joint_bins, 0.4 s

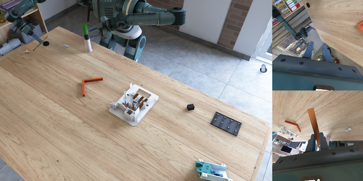R joints 87 51 -85 76 -55 91 48, 489 -236 179, -25 55 -79, -44 -79 -42, 15. L joints -24 104 35 140 123 -26 22, 363 123 308, 38 -80 -47, 55 60 -57, 28. Torso joints 330. Base. Camera 1104 957 1027, -55 -38 -75, -57 82 0

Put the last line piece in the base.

136 123 121 142 184 114 211 1 53 163 156 136 101 250 102 64 128 128 128 128
